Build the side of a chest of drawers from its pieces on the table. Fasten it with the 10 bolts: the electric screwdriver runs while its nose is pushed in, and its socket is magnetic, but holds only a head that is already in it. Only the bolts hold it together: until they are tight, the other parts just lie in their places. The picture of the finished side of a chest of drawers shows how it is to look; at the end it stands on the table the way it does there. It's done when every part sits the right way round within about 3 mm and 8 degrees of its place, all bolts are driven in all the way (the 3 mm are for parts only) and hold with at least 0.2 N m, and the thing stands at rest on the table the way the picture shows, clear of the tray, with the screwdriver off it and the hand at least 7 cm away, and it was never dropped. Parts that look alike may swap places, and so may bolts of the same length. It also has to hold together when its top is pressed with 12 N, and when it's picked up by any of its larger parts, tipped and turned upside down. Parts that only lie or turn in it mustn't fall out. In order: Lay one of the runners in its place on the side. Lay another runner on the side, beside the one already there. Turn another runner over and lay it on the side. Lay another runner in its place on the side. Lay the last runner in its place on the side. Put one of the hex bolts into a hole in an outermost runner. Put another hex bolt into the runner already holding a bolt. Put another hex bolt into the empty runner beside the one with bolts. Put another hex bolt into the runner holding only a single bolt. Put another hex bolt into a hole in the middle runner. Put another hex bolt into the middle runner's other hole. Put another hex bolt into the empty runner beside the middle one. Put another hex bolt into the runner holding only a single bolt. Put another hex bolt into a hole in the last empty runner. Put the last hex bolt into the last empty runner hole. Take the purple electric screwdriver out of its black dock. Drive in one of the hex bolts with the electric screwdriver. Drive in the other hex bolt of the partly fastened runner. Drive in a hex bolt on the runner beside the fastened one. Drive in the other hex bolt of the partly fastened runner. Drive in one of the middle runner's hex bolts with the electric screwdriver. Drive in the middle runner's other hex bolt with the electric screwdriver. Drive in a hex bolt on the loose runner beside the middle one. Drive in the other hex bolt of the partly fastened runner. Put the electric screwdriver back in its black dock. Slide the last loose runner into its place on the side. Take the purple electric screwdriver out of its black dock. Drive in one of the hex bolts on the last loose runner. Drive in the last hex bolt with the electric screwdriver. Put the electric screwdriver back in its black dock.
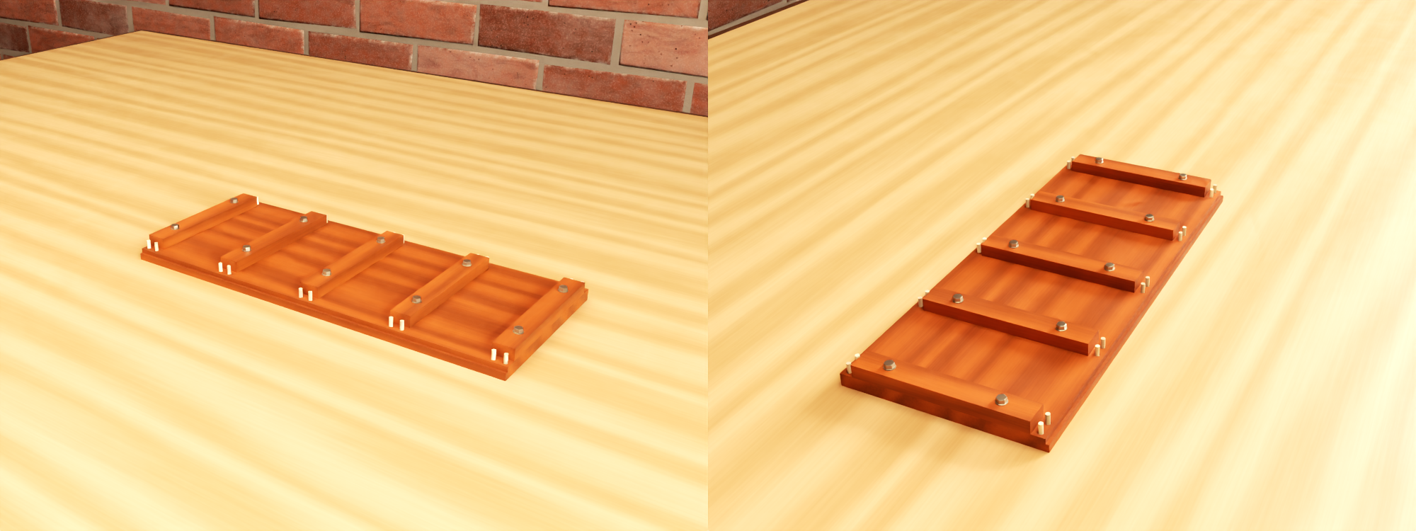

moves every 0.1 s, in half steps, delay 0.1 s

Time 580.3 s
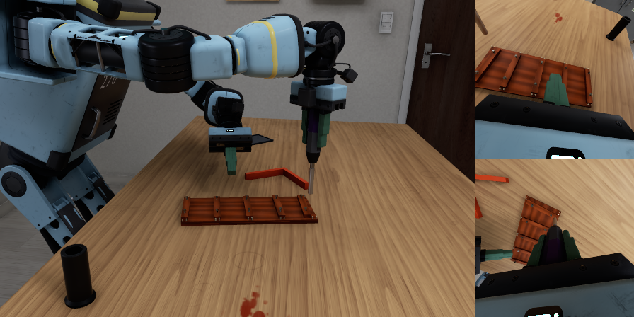C519 R543562457500600500565500424030e471514431 L499586477505553415400500494000e477562598

Re499466496
hold
hold
hold
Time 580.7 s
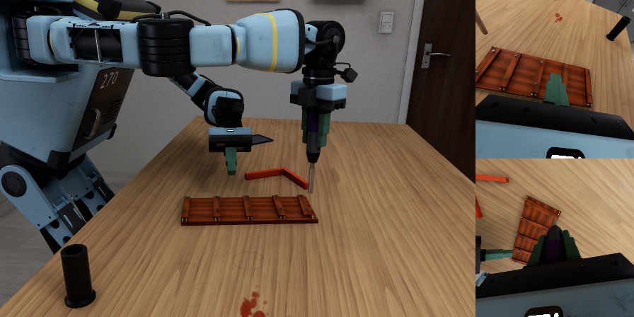C519 R543562457500600500565500424030e470510430 L499586477505553415400500494000e477562598

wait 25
R500492500 L504502499
R498484500 L512504500
R489482504 L534512498
R475488506 L556524496
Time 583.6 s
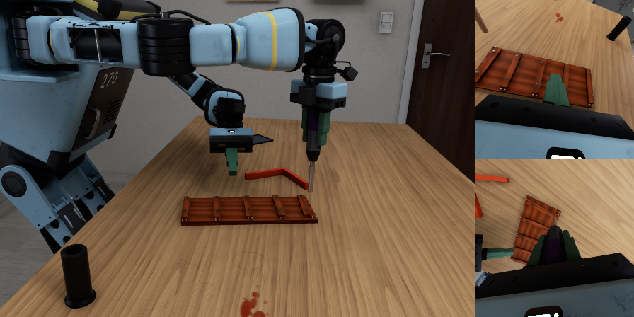C519 R543560457501600500565500424030e470509429 L501587476505553415400500494000e478561597

R451496510 L566530495
R425500515e464500443 L566532493
R410502520 L552532495
R402500523 L530534499
